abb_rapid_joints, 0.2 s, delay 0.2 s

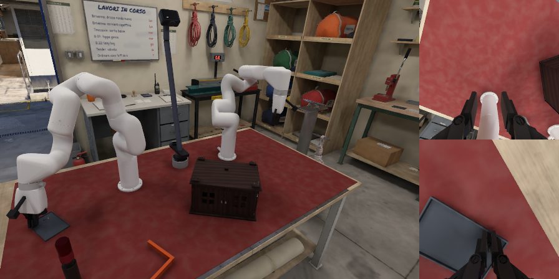R joints -71 11 -5 146 37 15 -79, 151 -746 31, 18 -17 -97, -54 -84 5, 6. L joints 30 -55 -35 132 -29 96 35, 299 470 330, 0 0 -100, 50 -87 0, 40. Camera 1110 -556 762, -74 52 -42, 55 83 5
T_ROB_R: MoveAbsJ [-70.6,10.6,-5.4,145.8,37.1,14.5,-78.7], vmax, fine, tool0;
T_ROB_R: g_MoveTo 6.1;
T_ROB_L: MoveAbsJ [30.1,-55.0,-35.3,132.1,-28.6,96.4,34.6], vmax, fine, tool0;
T_ROB_L: g_MoveTo 39.5;

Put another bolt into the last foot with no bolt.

T_ROB_R: MoveAbsJ [-68.4,7.2,-7.4,146.1,30.1,19.3,-73.7], vmax, fine, tool0;
T_ROB_R: g_MoveTo 0.0;
